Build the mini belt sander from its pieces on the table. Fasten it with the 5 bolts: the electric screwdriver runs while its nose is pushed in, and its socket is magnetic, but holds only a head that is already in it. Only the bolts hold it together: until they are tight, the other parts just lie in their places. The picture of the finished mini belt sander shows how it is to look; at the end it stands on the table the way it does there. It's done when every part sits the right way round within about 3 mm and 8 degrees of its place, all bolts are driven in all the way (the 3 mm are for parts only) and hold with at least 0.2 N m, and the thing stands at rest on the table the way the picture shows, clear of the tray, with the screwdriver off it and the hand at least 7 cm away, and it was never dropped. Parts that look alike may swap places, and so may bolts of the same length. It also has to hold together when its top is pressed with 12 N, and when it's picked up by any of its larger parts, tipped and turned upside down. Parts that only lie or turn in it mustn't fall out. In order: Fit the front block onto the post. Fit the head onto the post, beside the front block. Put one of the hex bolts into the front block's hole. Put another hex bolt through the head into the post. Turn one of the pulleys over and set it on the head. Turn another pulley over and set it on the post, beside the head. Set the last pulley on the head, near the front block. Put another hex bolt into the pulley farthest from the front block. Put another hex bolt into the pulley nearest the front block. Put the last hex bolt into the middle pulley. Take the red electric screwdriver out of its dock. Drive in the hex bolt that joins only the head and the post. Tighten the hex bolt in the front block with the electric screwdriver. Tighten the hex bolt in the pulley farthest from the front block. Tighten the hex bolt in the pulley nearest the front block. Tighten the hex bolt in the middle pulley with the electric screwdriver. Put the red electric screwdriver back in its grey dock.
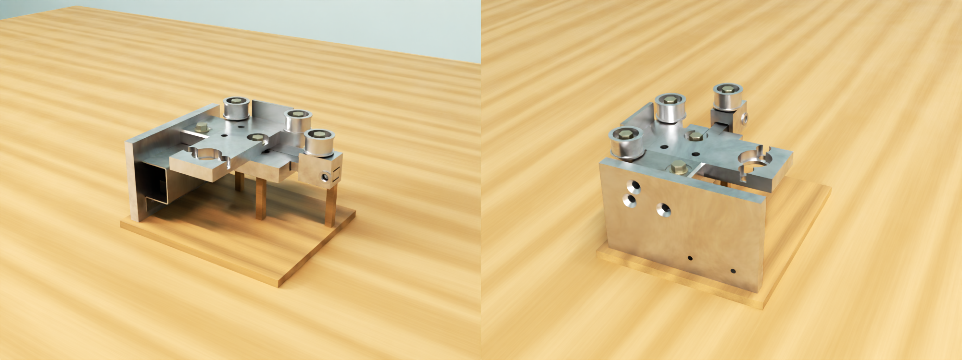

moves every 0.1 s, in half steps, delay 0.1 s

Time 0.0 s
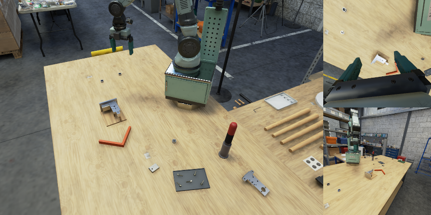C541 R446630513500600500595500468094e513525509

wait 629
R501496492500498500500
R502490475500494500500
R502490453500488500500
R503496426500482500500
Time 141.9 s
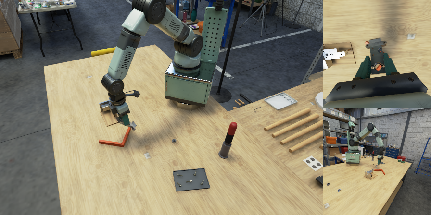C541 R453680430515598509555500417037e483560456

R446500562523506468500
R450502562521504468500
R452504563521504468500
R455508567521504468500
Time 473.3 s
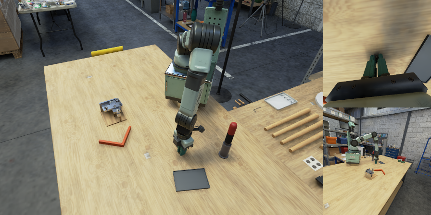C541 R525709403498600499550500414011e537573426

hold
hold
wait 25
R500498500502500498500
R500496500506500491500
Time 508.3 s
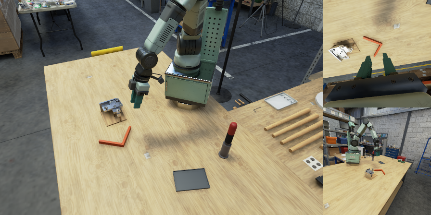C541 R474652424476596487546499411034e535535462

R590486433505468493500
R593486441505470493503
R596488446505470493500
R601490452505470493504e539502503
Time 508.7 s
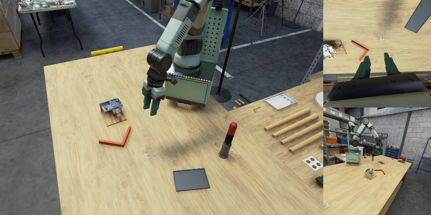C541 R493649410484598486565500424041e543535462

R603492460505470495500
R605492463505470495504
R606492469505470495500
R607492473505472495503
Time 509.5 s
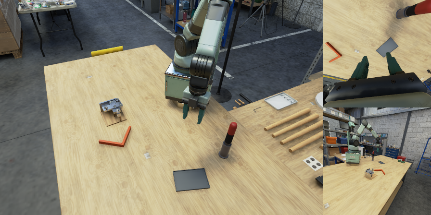C541 R537646397496600491591500458052e557537464

R608504503508472497500
R609504509508472497500
R602504513506474497500
R592506516506476499500
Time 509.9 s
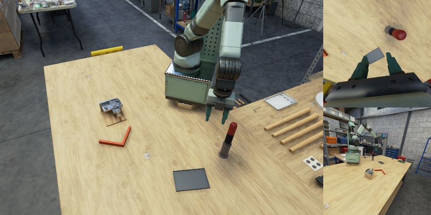C541 R560646397499600496597500477052e564539465

R582510518506478499500
R564512515504482499500
R543514511504488499500
R526512508
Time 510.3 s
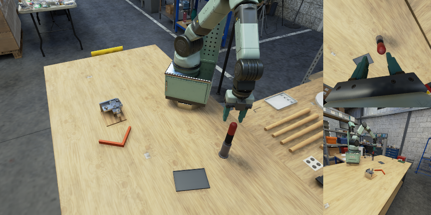C541 R575649400500600499600500492052e569541465

hold
hold
hold
hold
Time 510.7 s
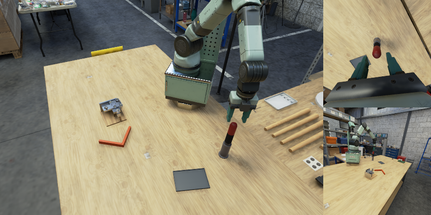C541 R577650401500600500600500493052e570541465

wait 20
R500506500
R500522500
R500542500
R500560500
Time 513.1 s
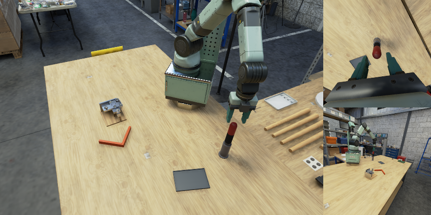C541 R577653401500600500600500493052e571543463

R498568500
R498562500
R500550500
R502536500
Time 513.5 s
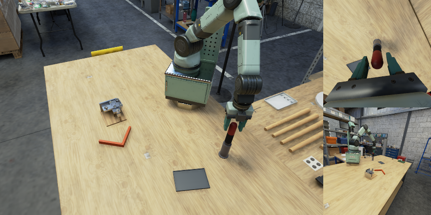C541 R577666401500600500600500493052e573549457

R500524500498500498460
R500510500498498498460
R500502500500498500460
R500500500500500500467
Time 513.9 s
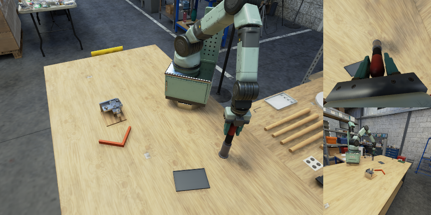C541 R577670401500600499600500494031e573550455

hold
hold
hold
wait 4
Re472494489
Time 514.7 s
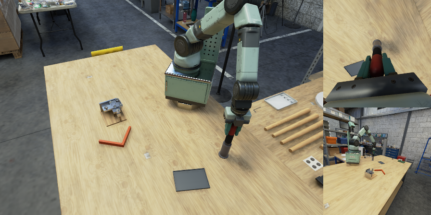C541 R577670401500600499600500493032e573550455

hold
hold
hold
hold
hold
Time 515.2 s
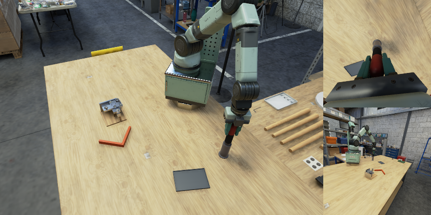C541 R577670401500600499600500493032e570549454

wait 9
R500496500
R500480500
R500458500
R498432498
R498416498
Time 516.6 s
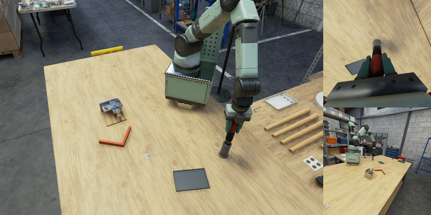C541 R577662401500600499600500493032e568545458

R498406498
R496402501
R474422501504500501500
R449446501509500503500
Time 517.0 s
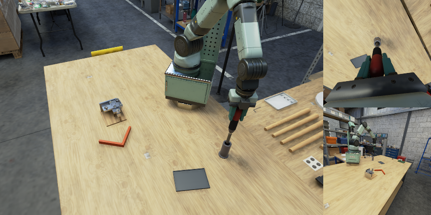C541 R575644401500600500600500494032e563538466

R419464502511500504500
R401474505513500502500
R392480511514500500500
R389486517514500500500
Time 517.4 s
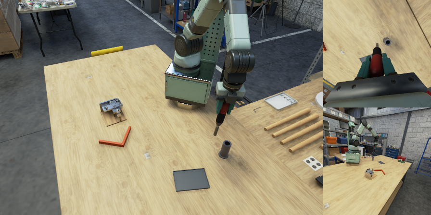C541 R556638403499600509600501494032e555535466

R392488523512500500500
R391490525512500498500e466496494
R393490525511500496500
R391492525509500494500
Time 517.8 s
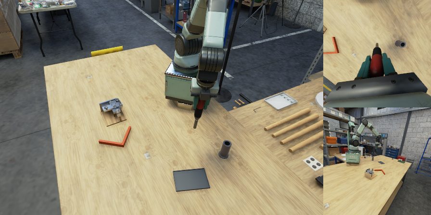C541 R533636408501598518600500494032e547534465

R391496529507500495500
R396498533505500493500
R395500539505500493500
R397500540503500491500
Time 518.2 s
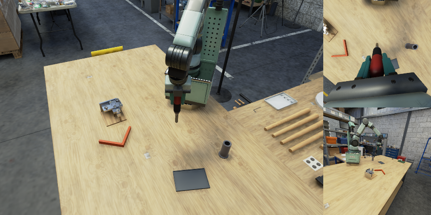C541 R511636415506597522600495494032e537534464

R400500544499500492500
R401500548497500492500
R403500552497500494500
R404502554495502495500
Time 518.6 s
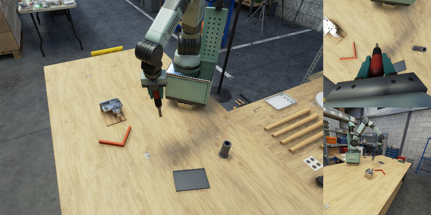C541 R490636425512597520599489494032e527534465

R406504553493502497500e462502505
R404506555491502497500
R407508559490500500500
R408510565490500502500
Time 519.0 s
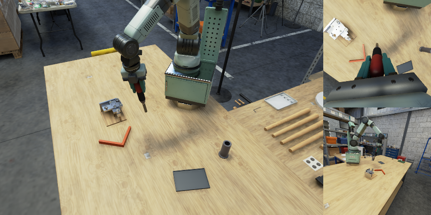C541 R471638437514598514599487494032e518534467

R414512566490502504500
R415512570491502506500
R415514572489502508500
R414518574489502508500
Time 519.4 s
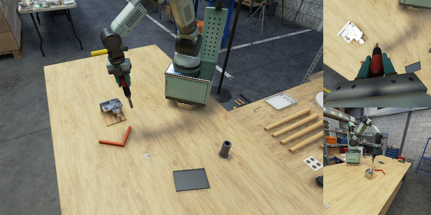C541 R452641452510599506599490493032e509535471

R421522571492500510500
R425524572492500512500
R439528559494500511500e463512509
R452530549495500509500
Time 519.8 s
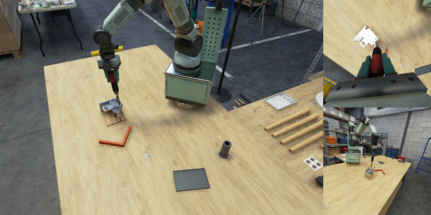C541 R437646467503600500600497493032e499537474

R471528532
R487524517
R495514505500500502500
hold
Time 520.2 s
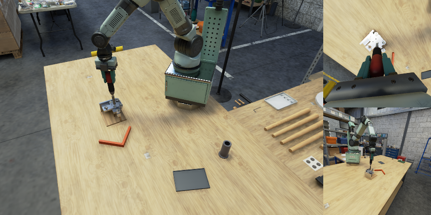C541 R433652471501600500600499494032e495540474

R500498500
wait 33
R500500500
R500506500
R500510500
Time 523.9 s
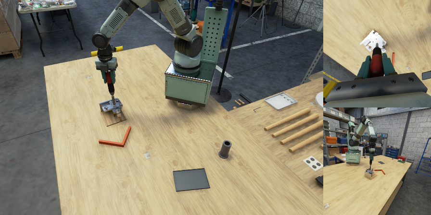C541 R433652471500600500600500494032e494540474

R500508500
R500506500
R500504500
R500506500
